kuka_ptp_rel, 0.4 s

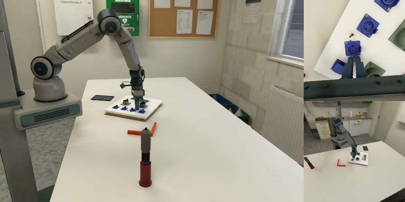R joints 43 51 35 111 -52 34 -131, 513 -130 49, 0 0 -100, 38 93 0, 6. Torso joints 546. Base. Camera -253 -1186 569, 60 72 -34, 77 -64 2

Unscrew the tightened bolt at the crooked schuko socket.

PTP_REL {A1 4.47, A2 3.25, A3 7.01, A4 -0.16, A5 -7.01, A6 4.98, A7 -26.30}
GRIP(3.3)
